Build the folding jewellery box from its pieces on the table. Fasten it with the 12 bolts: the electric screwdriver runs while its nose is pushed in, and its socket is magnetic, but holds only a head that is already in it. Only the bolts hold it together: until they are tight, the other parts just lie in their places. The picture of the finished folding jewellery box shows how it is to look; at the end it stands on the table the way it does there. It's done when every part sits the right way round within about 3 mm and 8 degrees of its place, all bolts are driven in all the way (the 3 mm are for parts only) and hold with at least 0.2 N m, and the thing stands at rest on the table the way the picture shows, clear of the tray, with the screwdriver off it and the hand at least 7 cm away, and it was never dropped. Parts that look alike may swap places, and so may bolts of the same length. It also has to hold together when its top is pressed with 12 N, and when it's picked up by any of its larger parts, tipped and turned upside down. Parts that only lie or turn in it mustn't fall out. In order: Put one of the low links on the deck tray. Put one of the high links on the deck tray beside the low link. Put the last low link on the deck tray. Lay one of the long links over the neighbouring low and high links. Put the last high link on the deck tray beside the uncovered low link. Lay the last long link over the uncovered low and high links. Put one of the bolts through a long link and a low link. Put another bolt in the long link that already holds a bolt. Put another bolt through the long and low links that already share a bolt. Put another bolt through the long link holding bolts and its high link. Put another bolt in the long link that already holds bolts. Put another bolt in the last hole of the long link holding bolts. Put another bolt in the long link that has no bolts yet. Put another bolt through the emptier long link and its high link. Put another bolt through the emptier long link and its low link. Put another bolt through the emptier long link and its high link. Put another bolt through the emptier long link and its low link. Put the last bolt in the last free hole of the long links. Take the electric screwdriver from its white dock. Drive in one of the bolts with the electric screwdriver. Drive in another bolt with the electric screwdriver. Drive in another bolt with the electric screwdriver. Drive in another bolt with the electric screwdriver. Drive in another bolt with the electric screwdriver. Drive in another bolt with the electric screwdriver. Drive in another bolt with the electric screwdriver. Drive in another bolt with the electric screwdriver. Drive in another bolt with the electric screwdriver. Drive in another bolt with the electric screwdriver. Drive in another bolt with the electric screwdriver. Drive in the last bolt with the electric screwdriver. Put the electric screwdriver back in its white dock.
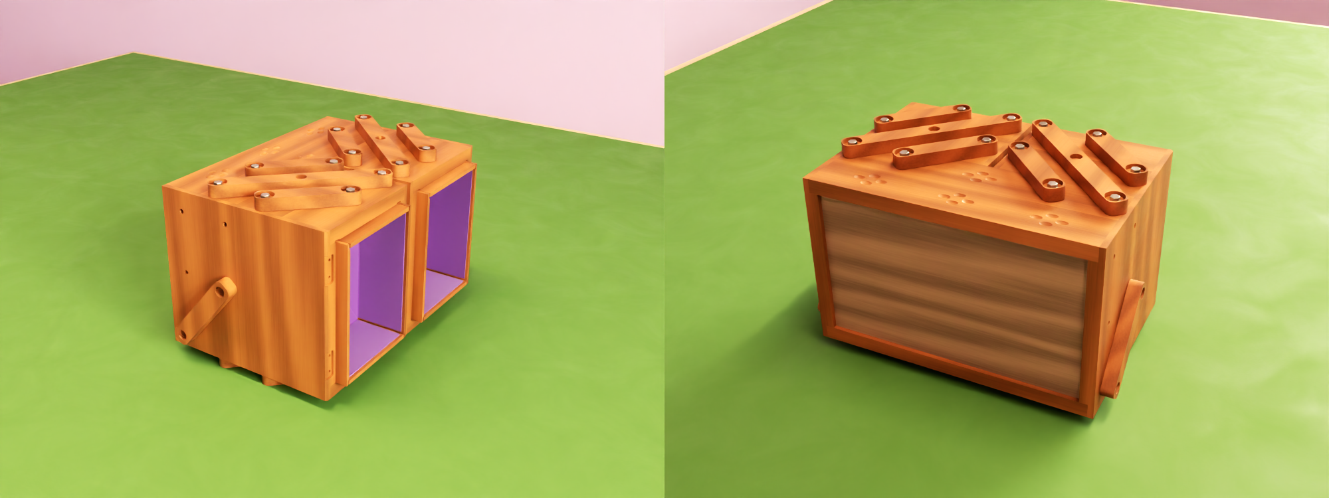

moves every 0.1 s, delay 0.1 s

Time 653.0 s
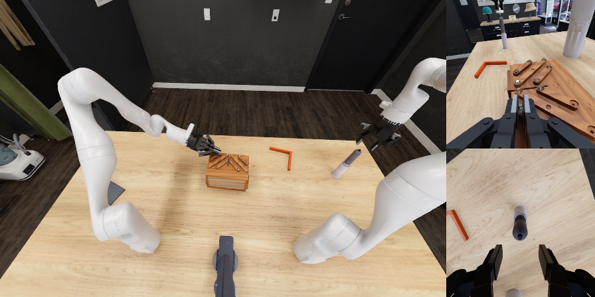C550 R657643372500600500584500446050e619539307 L494665382592532478474507404006e392572370

hold
hold
hold
hold
hold
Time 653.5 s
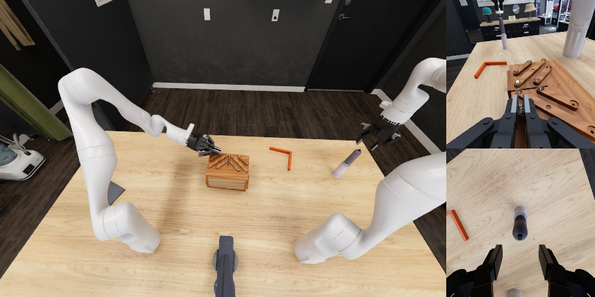C550 R657643372500600500584500446050e619539307 L494665382592532477474507404006e392572370

hold
hold
hold
hold
L500502499
L500498499
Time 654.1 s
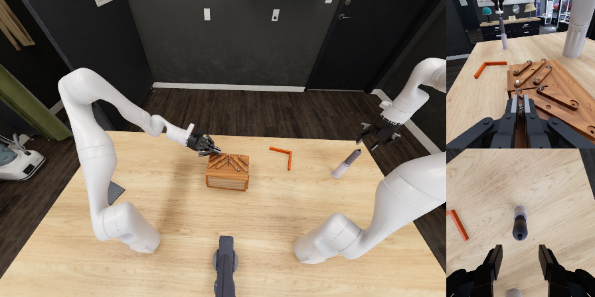C550 R657643372500600500584500446050e619539307 L494665382592532477474507404006e392572370

L499497499500500501500
L499498500
L500502500
L500503500
L501502500
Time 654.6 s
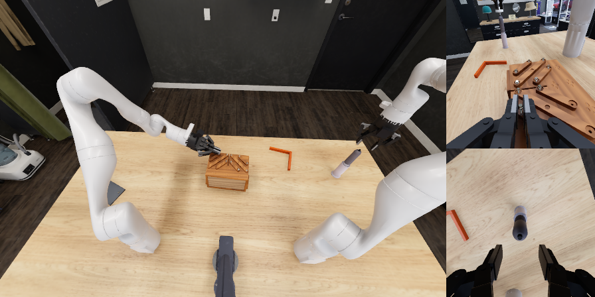C550 R656643372500600500584500446050e619539307 L494665381592533477474506404006e392571369

L501501500
L502502500
hold
L501502500
L500502500
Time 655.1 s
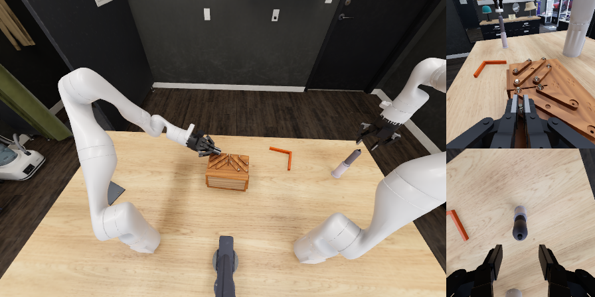C550 R657643372500600500584500446050e619539307 L494666381592533477474506404006e392572370

hold
hold
L500500500
hold
hold
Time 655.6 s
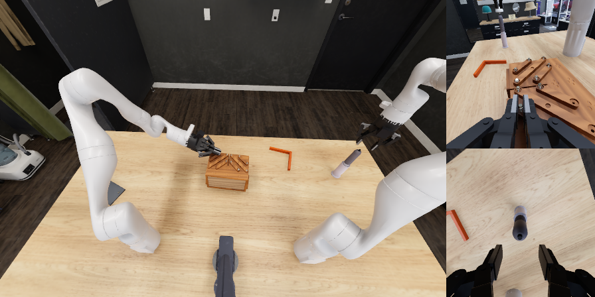C550 R657643372500600500584500446050e619539307 L494666381592533477474506404006e392572370

hold
hold
hold
hold
L500500500500500500514
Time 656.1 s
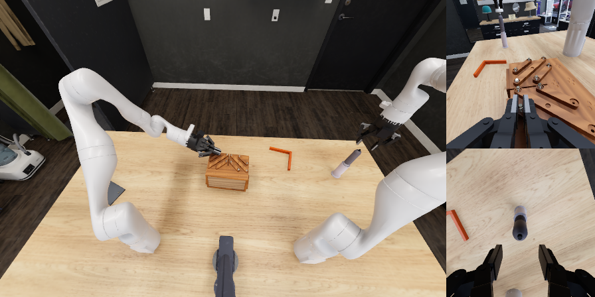C550 R657643372500600500584500446050e619539307 L494666381592533477474506404006e392572370

L500500500500500500504
hold
hold
hold
hold
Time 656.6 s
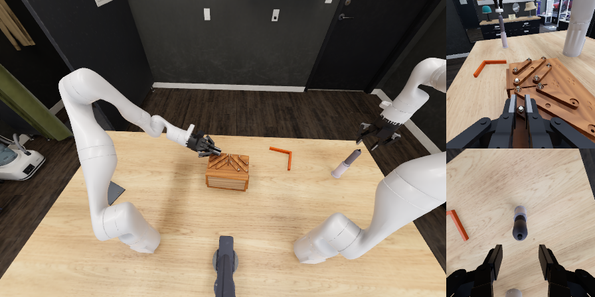C550 R657643372500600500584500446050e619539307 L494666381592533477474506404010e392572370

hold
hold
hold
hold
hold
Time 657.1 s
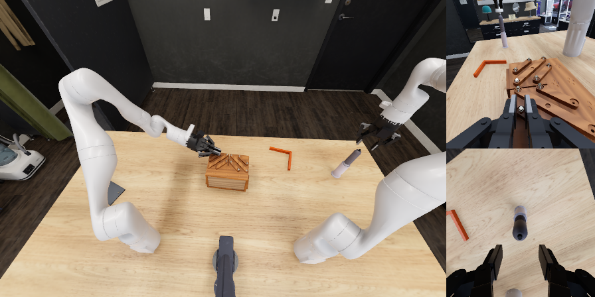C550 R657643372500600500584500446050e619539307 L494666381592533477474506404010e392572370

hold
hold
hold
hold
hold
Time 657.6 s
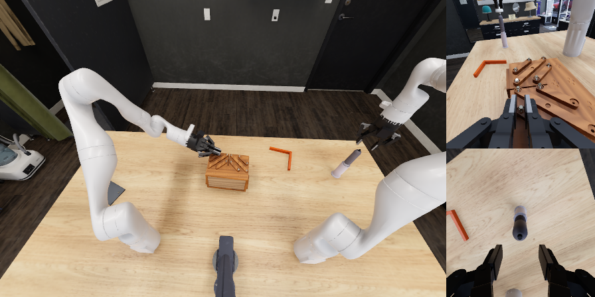C550 R657643372500600500584500446050e619539307 L494666381592533477474506404010e392572370

hold
hold
hold
hold
hold
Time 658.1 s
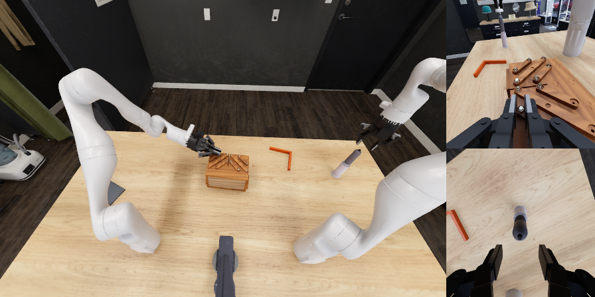C550 R657643372500600500584500446050e619539307 L494666381592533477474506404010e392572370

hold
hold
hold
hold
hold
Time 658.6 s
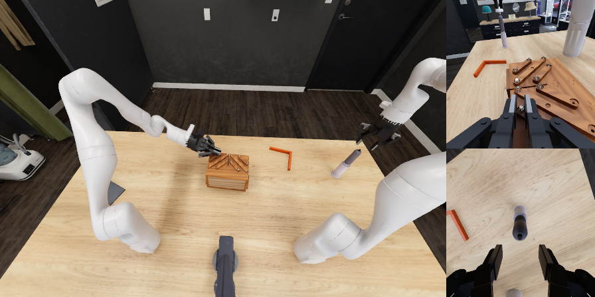C550 R657643372500600500584500446050e619539307 L494666381592533477474506404010e392572370

hold
L500499500
L498494501
L492489502
L478488501497498502500
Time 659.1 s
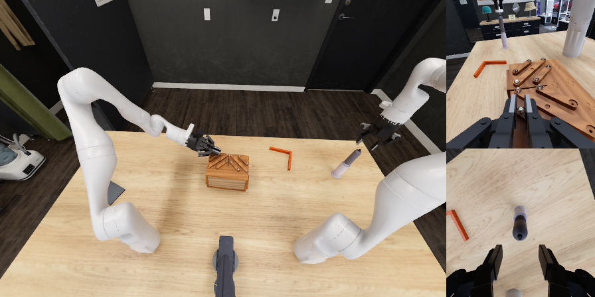C550 R657643372500600500584500446050e619539307 L493664382592533477474507404010e392570368

L464491499492497505500
L458498498486494508500e496483482
L459505496481491511500
L464507495478489512500
L470507496478489512500
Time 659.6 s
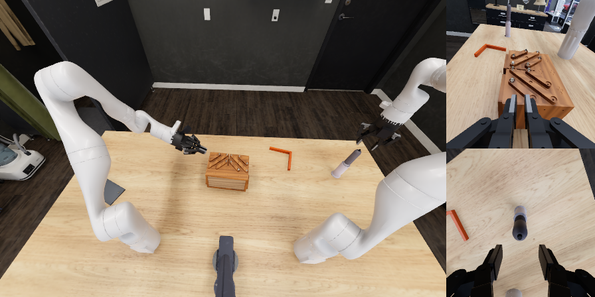C550 R657643372500600500584500446050e619539307 L473663380589541480488477403010e390562359

L473507496478489512500
L475507497479488513500
L475506497479487513500
L475506496480486512500
L473508496480485512500
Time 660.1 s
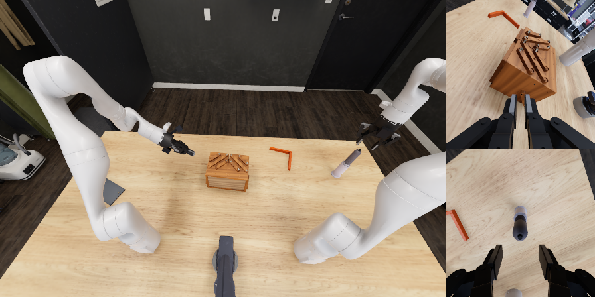C550 R656643372500600500584500446050e619539307 L459667378583553482519443420010e394556354

L473508497480485512500
L473508497481485512500
L474507498481484512500
L474505497481483512500
L474505496482482512500
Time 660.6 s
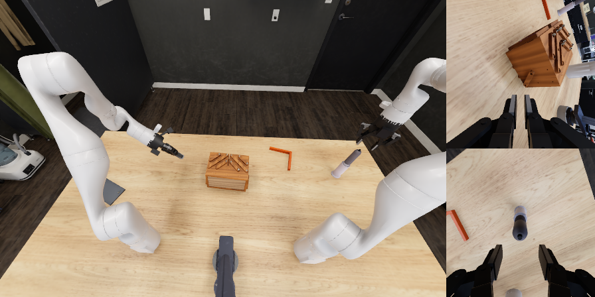C550 R656643372500600500584500446050e619539307 L445671377575564484552427455010e398552351

L474505496483481512500
L474507495482481512500
L473506495483481512500
L474506495484480512500
L474505495484479512500e513495496
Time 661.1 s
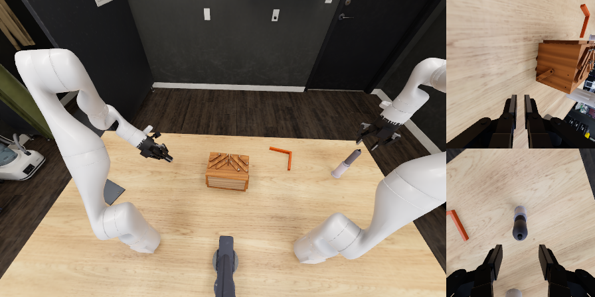C550 R657643372500600500584500446050e619539307 L430674375565575488575434502010e402548347

L473506495484478511500
L472505497485478511500
L473506497486478511500
L473506498487477511500
L472506497487476511500
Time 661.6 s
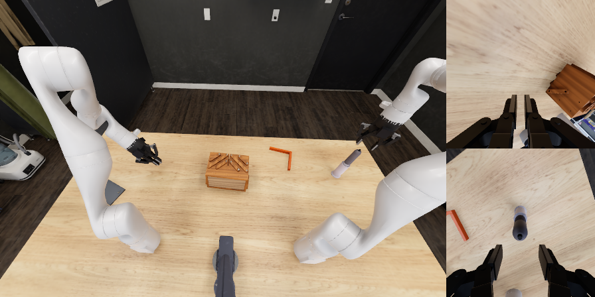C550 R657643372500600500584500446050e619539307 L416677373554584492575456550010e407547347

L472506497488476511500
L473507496489476510500
L474508496489476510500
L473507496489475510500
L474506496490475509500
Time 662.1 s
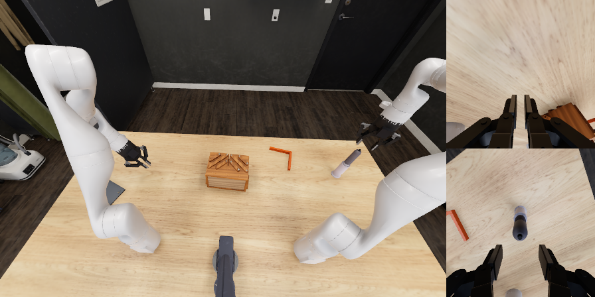C550 R657643372500600500584500446050e619539307 L401680371541591495549483585010e410547348

L473507495491474509500e509503505
L474507495492474509500
L474506495493474509500
L473505495494474509500
L473505494494473509500
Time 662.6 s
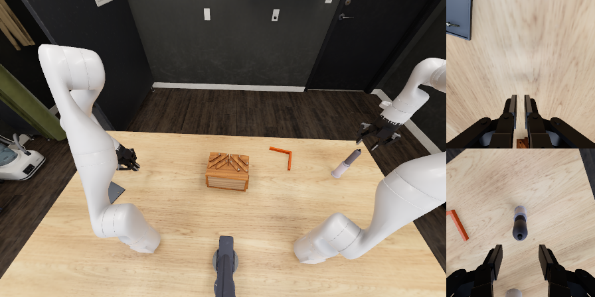C550 R657643372500600500584500446050e619539307 L387684368528596499504500600010e413549350

L473505495495473509500
L472506497496473508500
L473506497496473508500
L473506496497472508500e506509512
L473506496499472508500
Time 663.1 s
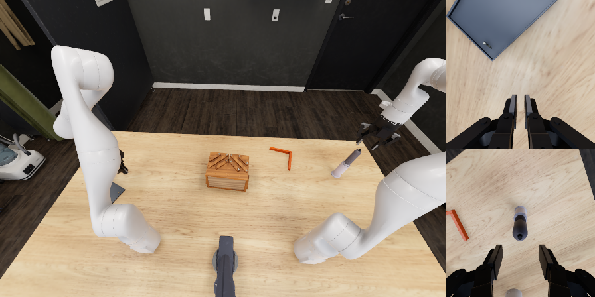C550 R657643372500600500584500446050e619539307 L372686366513599502454505589010e416552355

L473507494499472507500
L472506495500472507500
L469506495500472507500
L464508494501473507500
L461510492502476506500
